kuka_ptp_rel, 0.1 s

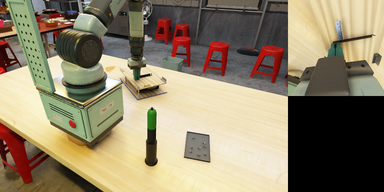R joints 4 47 12 118 -20 13 -34, 421 32 83, 5 8 -100, 84 -54 0, 6. Camera -430 -567 579, 72 46 -51, 54 -84 -1

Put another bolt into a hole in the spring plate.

PTP_REL {A1 -0.30, A2 0.04, A3 -0.04, A4 -0.11, A5 0.09, A6 0.04, A7 0.18}
GRIP(0.0)
